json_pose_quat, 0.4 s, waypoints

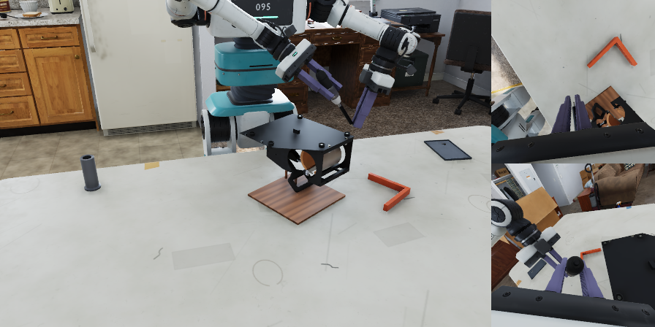R 426 139 268, 56 65 -52, 42 -76 -49, 30. L 428 229 161, -4 -28 -96, 99 -13 -1, 11. Base. Camera 1528 -378 659, -86 20 -47, 23 97 0
{"right": {"position": [0.426, 0.139, 0.268], "rotation": [0.329, -0.866, -0.105, -0.361], "gripper": 0.030}, "left": {"position": [0.428, 0.229, 0.161], "rotation": [0.091, 0.744, 0.653, -0.108], "gripper": 0.011}, "base": [0.000, 0.000, 0.000]}

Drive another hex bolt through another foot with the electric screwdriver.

{"right": {"position": [0.423, 0.129, 0.284], "rotation": [0.329, -0.866, -0.103, -0.361], "gripper": 0.001}, "left": {"position": [0.425, 0.252, 0.183], "rotation": [0.086, 0.769, 0.624, -0.109]}}
